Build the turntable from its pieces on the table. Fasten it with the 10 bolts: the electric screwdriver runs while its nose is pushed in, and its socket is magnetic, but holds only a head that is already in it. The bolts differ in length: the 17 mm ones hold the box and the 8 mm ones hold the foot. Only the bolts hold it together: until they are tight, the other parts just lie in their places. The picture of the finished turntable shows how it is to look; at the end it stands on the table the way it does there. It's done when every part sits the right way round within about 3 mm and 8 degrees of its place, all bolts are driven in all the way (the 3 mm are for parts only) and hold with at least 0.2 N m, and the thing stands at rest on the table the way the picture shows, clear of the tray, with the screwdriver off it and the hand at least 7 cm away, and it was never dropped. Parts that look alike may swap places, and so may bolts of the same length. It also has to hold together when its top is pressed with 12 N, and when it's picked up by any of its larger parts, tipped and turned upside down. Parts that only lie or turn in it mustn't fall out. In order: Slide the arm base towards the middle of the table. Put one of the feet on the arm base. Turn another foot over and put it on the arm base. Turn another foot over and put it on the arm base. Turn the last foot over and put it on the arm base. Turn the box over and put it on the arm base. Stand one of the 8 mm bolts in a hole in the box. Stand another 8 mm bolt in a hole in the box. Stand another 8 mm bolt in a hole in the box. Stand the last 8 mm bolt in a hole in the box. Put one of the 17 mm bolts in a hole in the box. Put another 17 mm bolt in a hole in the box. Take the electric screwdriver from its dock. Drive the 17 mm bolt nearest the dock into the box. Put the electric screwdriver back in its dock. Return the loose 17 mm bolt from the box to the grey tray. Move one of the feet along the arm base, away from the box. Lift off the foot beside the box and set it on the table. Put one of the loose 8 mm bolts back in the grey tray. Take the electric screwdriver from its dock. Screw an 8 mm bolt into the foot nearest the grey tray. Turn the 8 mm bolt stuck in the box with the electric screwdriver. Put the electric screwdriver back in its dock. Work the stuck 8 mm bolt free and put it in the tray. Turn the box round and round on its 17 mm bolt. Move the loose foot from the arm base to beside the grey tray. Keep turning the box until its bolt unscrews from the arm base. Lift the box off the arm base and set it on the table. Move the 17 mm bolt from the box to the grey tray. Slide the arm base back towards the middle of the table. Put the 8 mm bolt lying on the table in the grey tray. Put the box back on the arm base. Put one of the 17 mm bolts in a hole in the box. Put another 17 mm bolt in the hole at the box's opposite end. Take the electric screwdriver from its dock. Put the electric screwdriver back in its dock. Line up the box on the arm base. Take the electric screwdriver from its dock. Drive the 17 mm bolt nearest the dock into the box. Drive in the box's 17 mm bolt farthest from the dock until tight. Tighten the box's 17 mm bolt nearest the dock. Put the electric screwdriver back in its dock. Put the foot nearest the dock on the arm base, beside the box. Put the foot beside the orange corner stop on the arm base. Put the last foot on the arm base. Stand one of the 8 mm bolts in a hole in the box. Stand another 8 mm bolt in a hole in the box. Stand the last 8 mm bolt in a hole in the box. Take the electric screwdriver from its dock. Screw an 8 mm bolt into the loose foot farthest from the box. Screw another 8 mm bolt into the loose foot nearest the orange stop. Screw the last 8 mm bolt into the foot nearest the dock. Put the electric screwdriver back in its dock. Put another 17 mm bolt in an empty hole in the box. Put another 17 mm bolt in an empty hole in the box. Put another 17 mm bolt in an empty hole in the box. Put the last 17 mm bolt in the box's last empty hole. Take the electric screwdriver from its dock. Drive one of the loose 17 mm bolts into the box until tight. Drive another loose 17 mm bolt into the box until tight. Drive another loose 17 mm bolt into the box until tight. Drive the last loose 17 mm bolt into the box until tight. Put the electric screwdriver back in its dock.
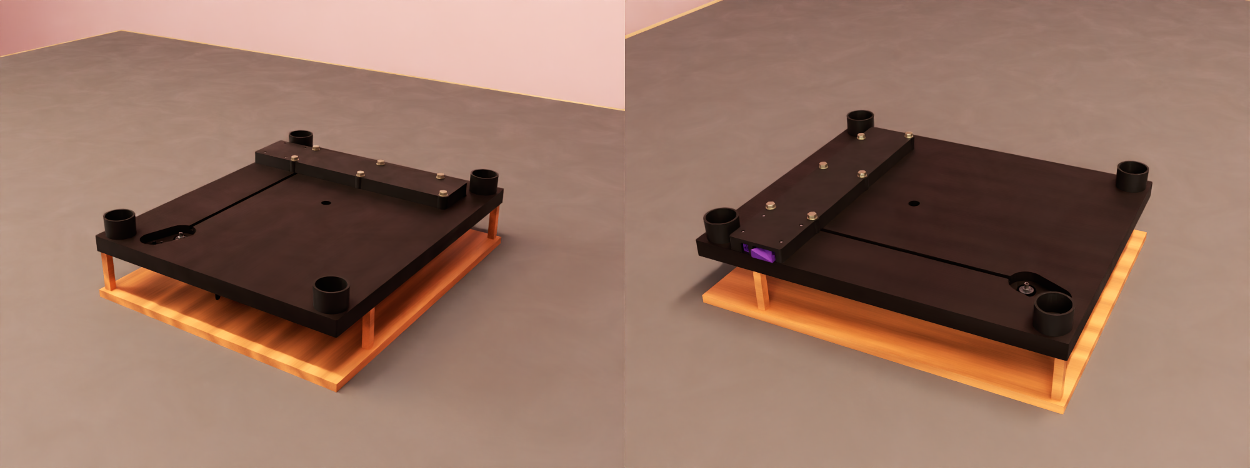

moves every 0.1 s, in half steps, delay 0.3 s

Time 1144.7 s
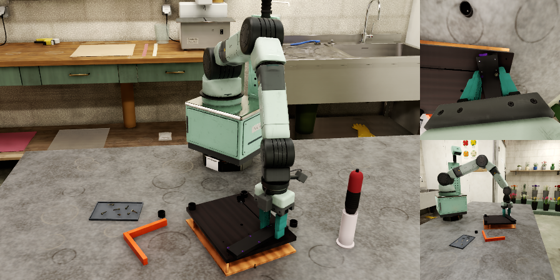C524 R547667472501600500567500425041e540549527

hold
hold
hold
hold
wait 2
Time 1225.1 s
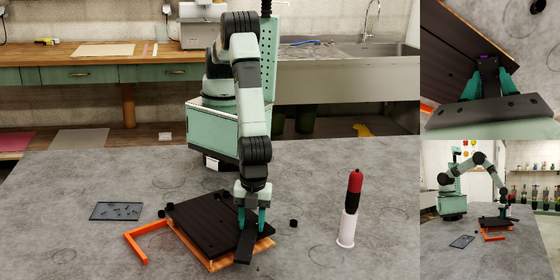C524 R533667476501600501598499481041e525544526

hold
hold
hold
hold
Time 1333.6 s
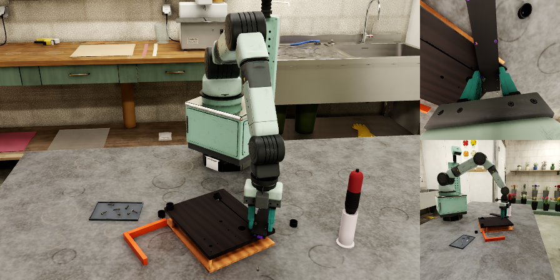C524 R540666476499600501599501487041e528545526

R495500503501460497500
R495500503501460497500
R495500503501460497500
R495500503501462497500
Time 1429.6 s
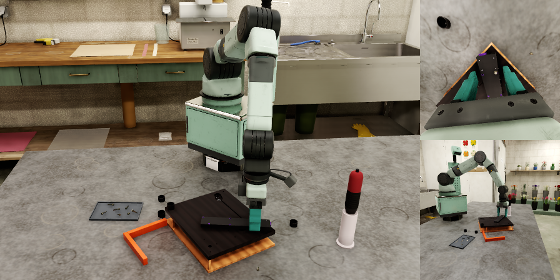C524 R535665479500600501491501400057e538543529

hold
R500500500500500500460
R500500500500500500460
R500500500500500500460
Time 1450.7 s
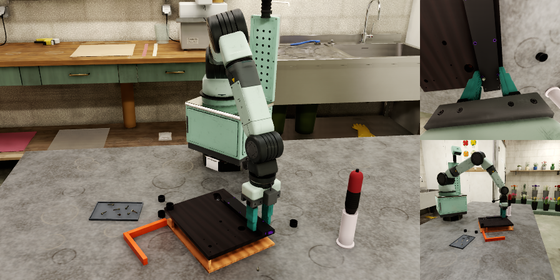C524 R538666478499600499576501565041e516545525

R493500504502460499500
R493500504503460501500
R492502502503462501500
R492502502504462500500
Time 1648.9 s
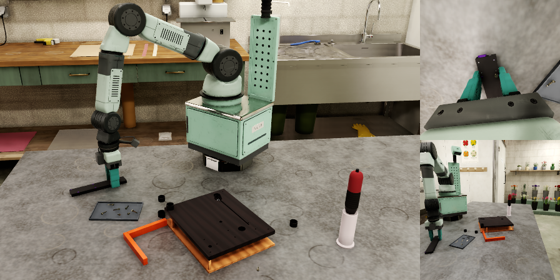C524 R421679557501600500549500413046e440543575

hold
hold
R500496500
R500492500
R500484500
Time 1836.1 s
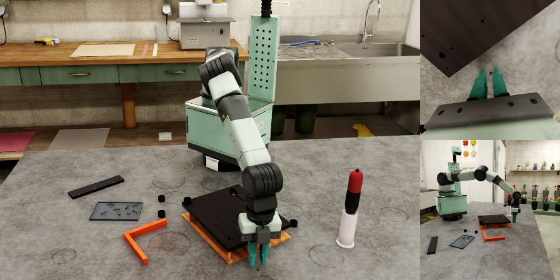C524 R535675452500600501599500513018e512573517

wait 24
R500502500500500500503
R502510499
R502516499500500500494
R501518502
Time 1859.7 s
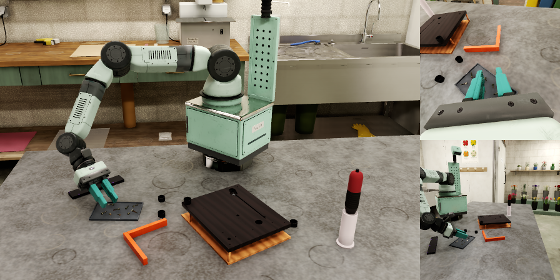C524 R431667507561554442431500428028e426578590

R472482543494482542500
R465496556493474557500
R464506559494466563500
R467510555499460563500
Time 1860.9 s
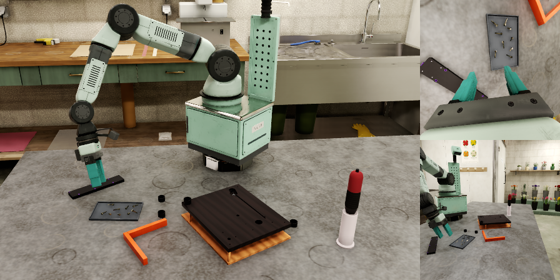C524 R415666534518595474519471406062e434546591

R470526549525456520500
R479532532518474511500
R491526517509488504500
R498514505504496503500
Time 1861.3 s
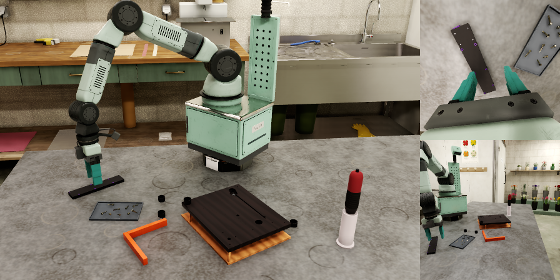C524 R408670546503600496557495418062e438544582

hold
R500500500
hold
hold
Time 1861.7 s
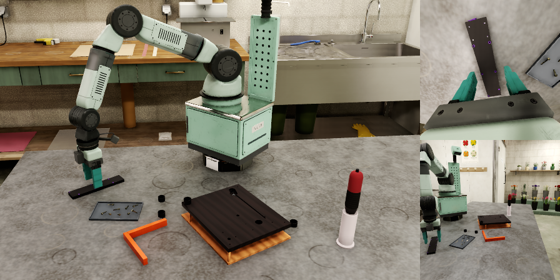C524 R407673548501600501562500421062e437546579

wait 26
R500500500500500500492
R496510500500498500500
R491522500500496500500
R491528500500496500500
R496524500
R500518500
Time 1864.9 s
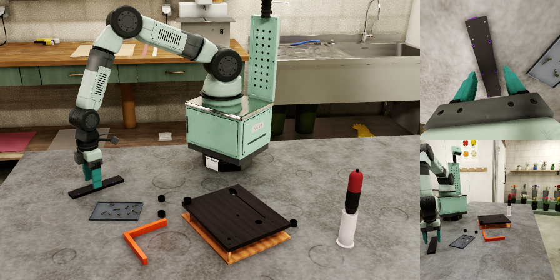C524 R406676548501600501563500422054e436548579

R500510500
R500504500
hold
R500500500500500500460
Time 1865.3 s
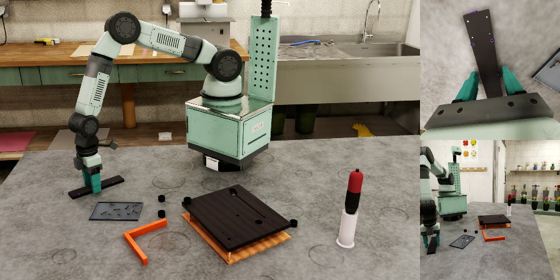C524 R405679548501600501563500423054e435551578

R500500500500500500460
R500500500500500500460
R500500500500500500460
R500500500500500500490
R500500500500500500490
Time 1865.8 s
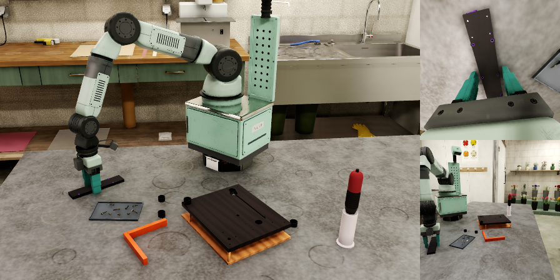C524 R405680548501600501563500423042e435551578

R500500500500500500490
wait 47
R500496500
R500486500
R503468498
R510450494
R526432485
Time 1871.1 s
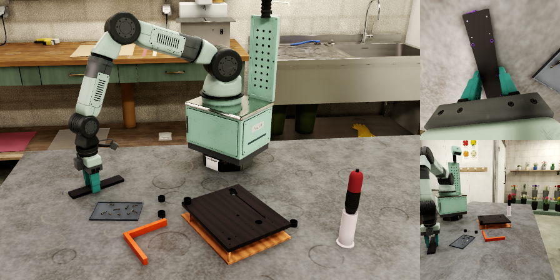C524 R405678548501600501563500423040e436550578

R542420476
R559418467500502500500
R572426462499504498500
R585442455
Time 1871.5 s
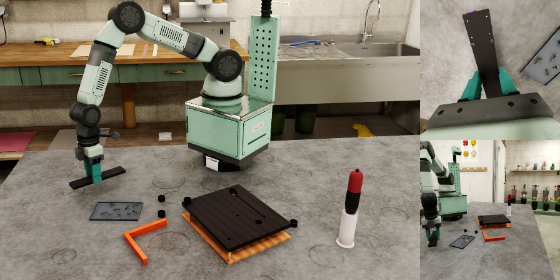C524 R410665545500600500563500423040e441539579

R592458451501502497500
R597472448502504499500
R599480444e553474459
R599488444500504500500
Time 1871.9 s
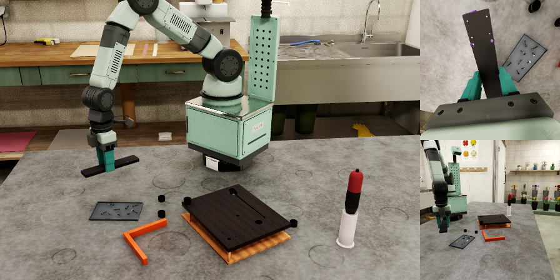C524 R429652535501600500562500421040e453527574

R599492444
R596496446502504499500
R598496445
R599498444499504498500
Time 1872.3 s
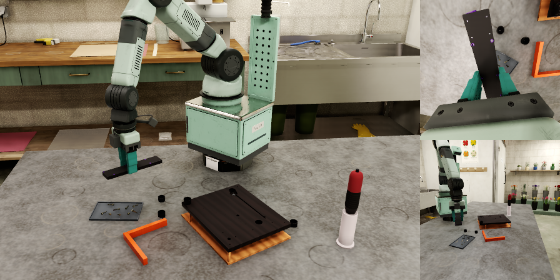C524 R447650525500600501560500420040e465522564

R601500443499504498500
R599500444500504500500
R602500445500504500500
R599500447
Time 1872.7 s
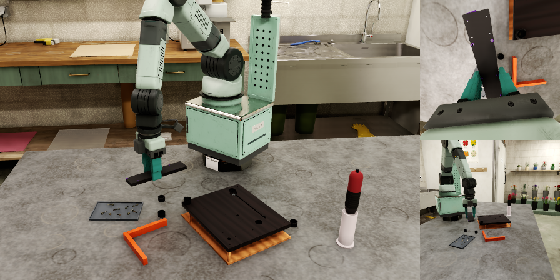C524 R467649514501600501557500418040e477521555

R599500447500504500500
R599500447
R600500446500502500500e555514467
R596502446499502498500
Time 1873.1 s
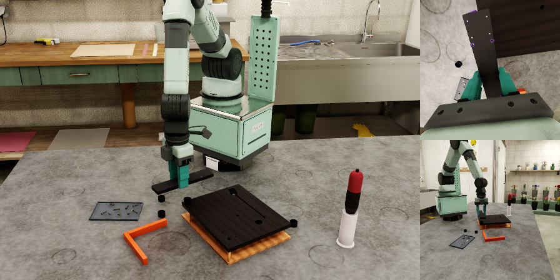C524 R488649502500600501555501417040e490522546

R596504446499504498500
R599508444
R599516447500502500500
R592526451
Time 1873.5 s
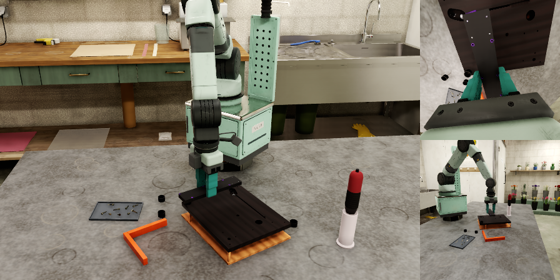C524 R508650491501600501553501415040e502526539

R583536456
R565544465
R537546479
R517538490
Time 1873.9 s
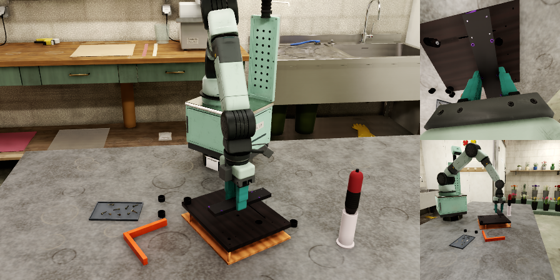C524 R527655481500600502553501415040e514534531

R505520497
hold
hold
hold
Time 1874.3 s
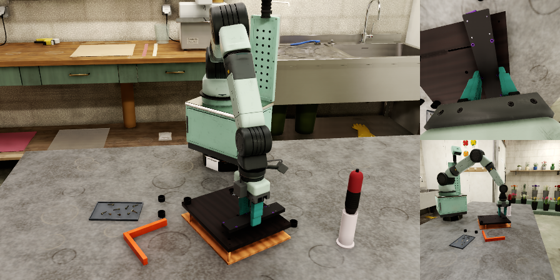C524 R533662478501600502553501415040e518541528

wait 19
R499502498
R499510498500502500500
R499518498
R500520500
R498516501
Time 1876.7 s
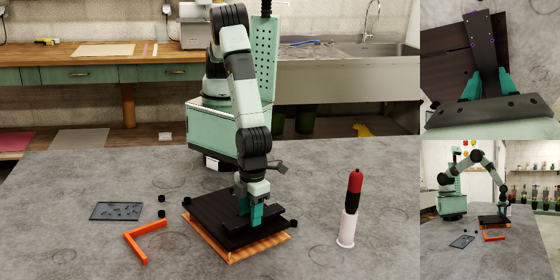C524 R532662478501600501553501415040e518541527

R498512501
R500510500
R500508500
R500506500
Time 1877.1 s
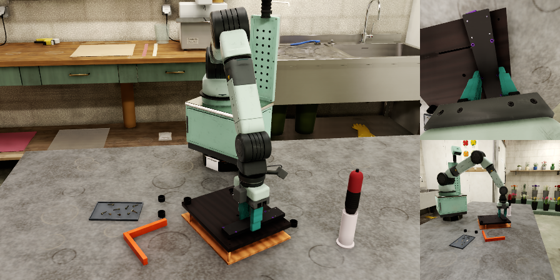C524 R532666478501600501552501415040e518543526

hold
hold
hold
hold
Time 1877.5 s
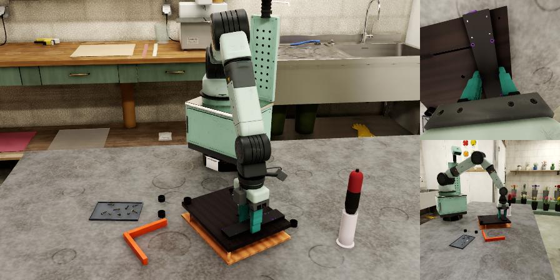C524 R532667478501600501552501415040e518544526

hold
hold
hold
hold
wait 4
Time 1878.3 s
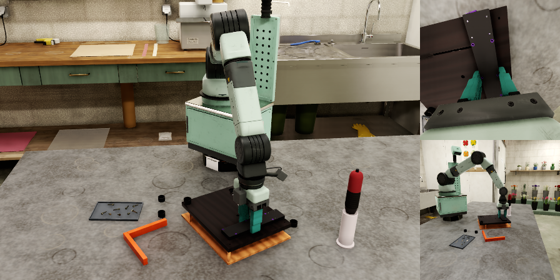C524 R532667478501600501552501415040e518544526

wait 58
R498502501
R500500500
R499498503
hold
hold
R500502500
hold
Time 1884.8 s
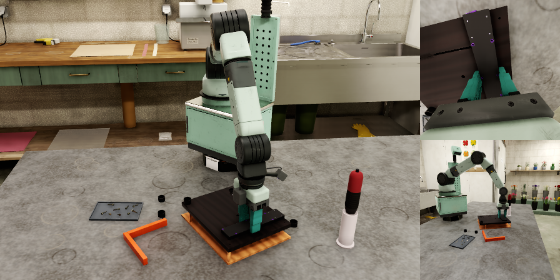C524 R532667478501600501552501415040e518544526

R500502500
hold
hold
hold
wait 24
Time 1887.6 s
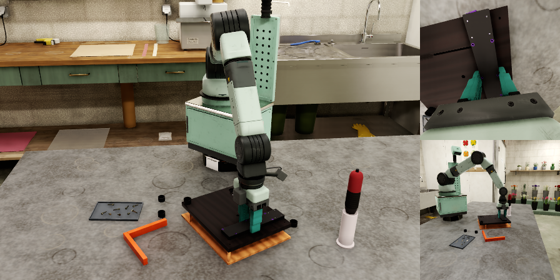C524 R532667478501600501552501415040e518544526

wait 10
R500500500
R500498500
hold
hold
R500502500
hold
hold
hold
hold
hold
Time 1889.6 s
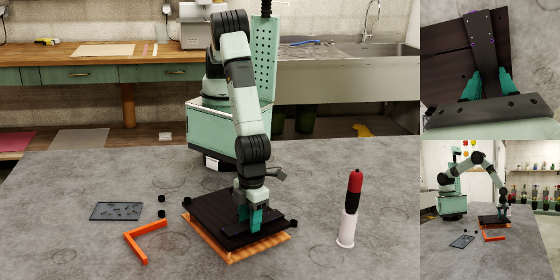C524 R532667478501600501552501415040e518544526

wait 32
R500500500
R500498500
hold
R502498499
R502502499
hold
hold
R500502500
hold
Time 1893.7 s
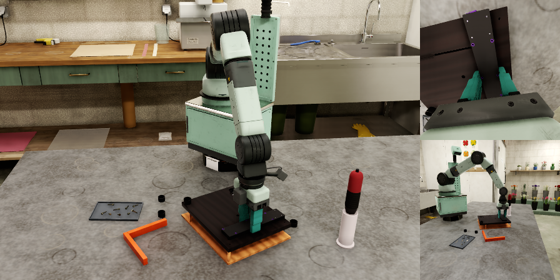C524 R532667478501600501552501415040e518544526

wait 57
R500500500501500502514
R500500500500500500512
hold
hold
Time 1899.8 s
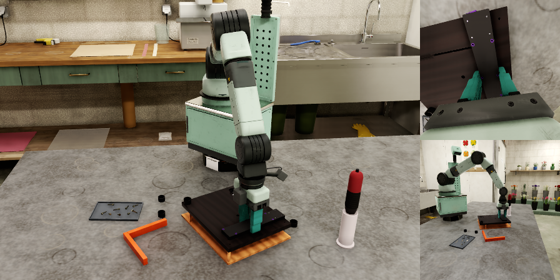C524 R532667478500600501552501415043e519544526

hold
R500496500
R500494500
R500486500
R498478501
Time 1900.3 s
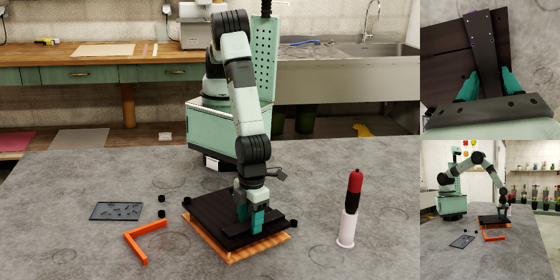C524 R532667478501600501552501414052e519544526

R490462503504500500500
R476450511507500501480
R451444523511498499500e453464522
R426452539517496497500
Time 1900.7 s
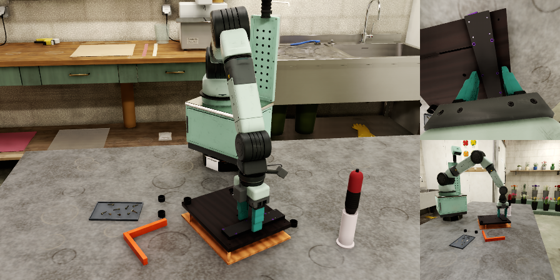C524 R532663478501600501552501414052e518541527

R407468548523494496500
R403480552524492493500
R400490551525492491500
R399492552527492487500
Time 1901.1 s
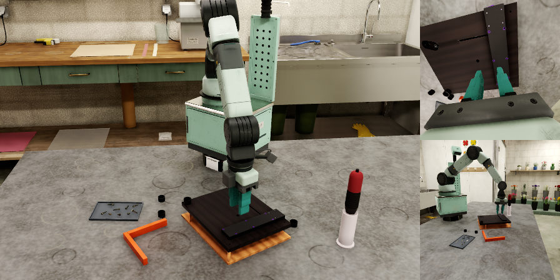C524 R521653484502599511554508416032e506534532

R399496552527492483500
R402496550526494481500
R400496551526494476500
R402498550524494473500e410542516
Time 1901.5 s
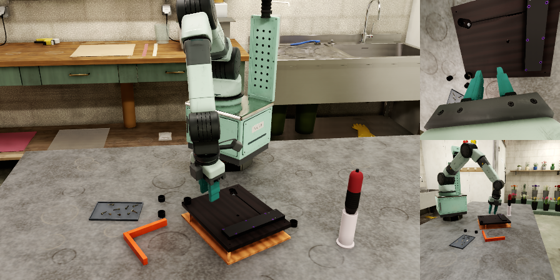C524 R500650495508595529559518422032e490536535

R403502548521496472500
R401506549518498471500
R403514548515498469500
R405520547513498470500
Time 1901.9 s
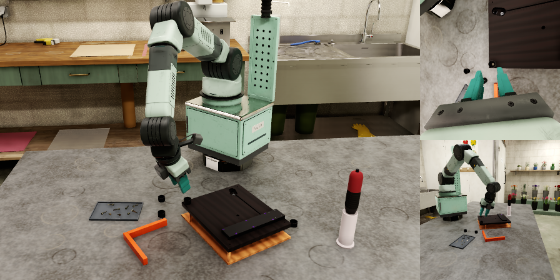C524 R480650505523587545566520428032e473544538

R411536546508500470500
R420550541508500473500
R435566535504500475500
R452572525503500480500
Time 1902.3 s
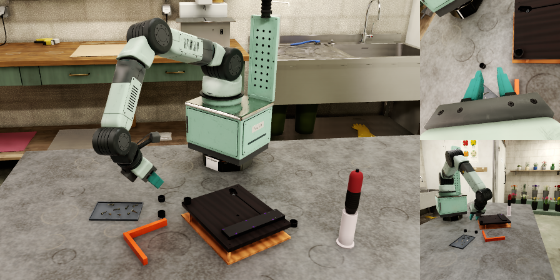C524 R460653514540575553571512430032e457558542

R472566516501502486500
R484556509502502492500
R493532504501500497500
R498512501
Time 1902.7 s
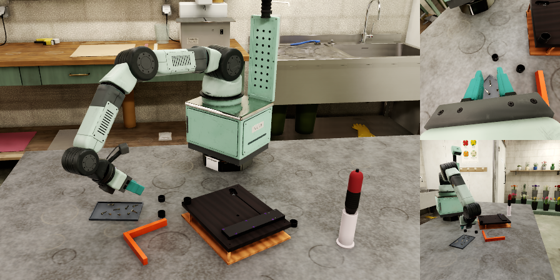C524 R447668521553565555571501430032e450579544

hold
R500500500500500500500
hold
hold
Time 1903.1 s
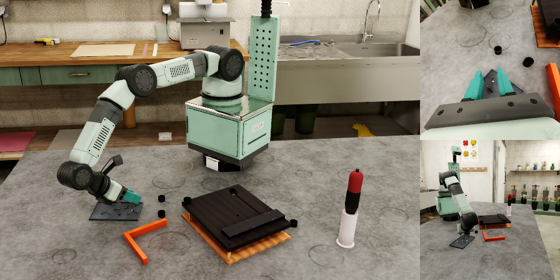C524 R446672522554564555571500430032e450584544

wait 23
R502504499500498500482
R501514497500496500500
R501522497500494500500
R502522499
R502518499
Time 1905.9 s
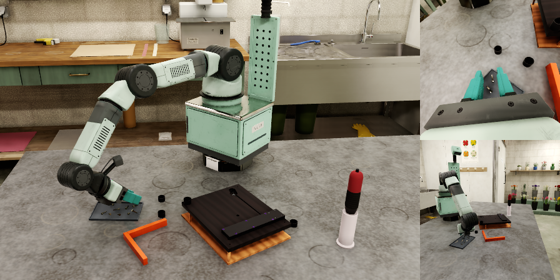C524 R447673521554564555572500431031e450586543

R500512500
R500506500
hold
R500502500500498500486
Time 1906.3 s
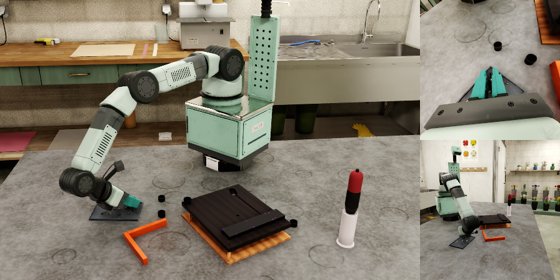C524 R447676521553564556573500432014e451590543

hold
R500502500500500500500
hold
hold
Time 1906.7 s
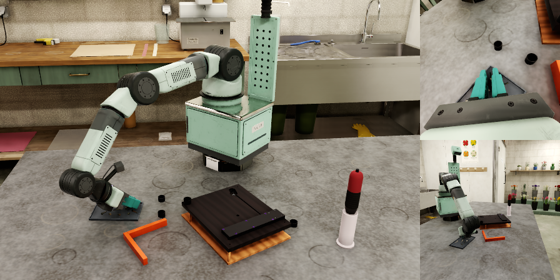C524 R447676521552563557574500432006e451590542

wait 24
R502492499
R502478499
R505458497503502505500
R514442492507506512500
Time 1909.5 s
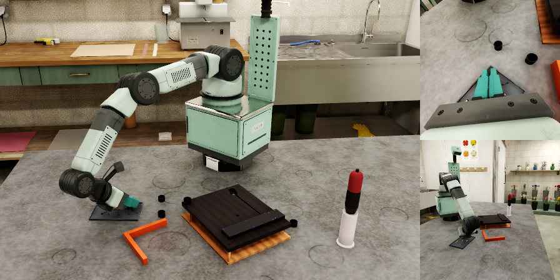C524 R447676521553563557573500432006e451589543

R529426486514510522500e516416491
R542416481519514530500
R558420477521518537500
R571432471522520543500
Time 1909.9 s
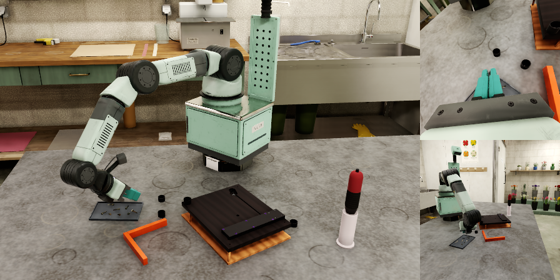C524 R451663519548565559569513429006e453576542

R583450467522522547500
R591464465521524550500
R594476463520528551500
R596484462517530555500
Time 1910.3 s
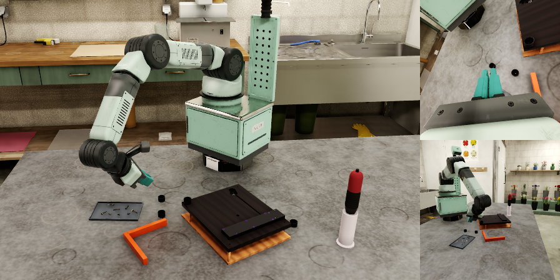C524 R464651514537569562553540425006e465558536

R597490464514532557500
R597494464510532559500
R594496463506534559500
R596500462504534560500
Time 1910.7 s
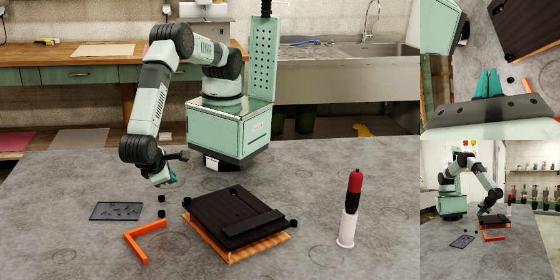C524 R483647507523572565517563424006e485551528

R596500462498534558500
R600500462496536558500
R595500465492536555500
R595502465490536552500e590512497
